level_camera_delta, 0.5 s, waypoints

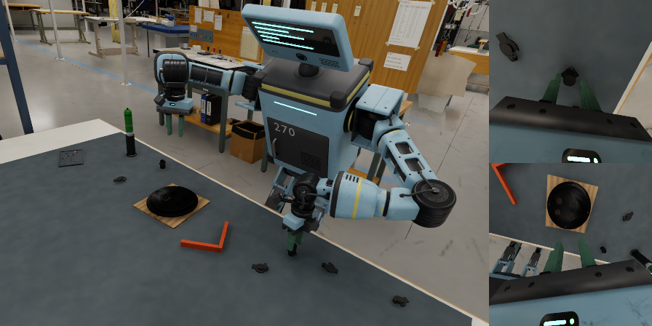R -200 423 983, 0 100 0, -99 0 14, 29. L 222 660 735, 0 100 -1, 72 1 70, 36. Base. Camera 1466, 4 47 88, 100 -10 0

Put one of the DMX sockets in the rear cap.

R500500500 L500511500 B500500500
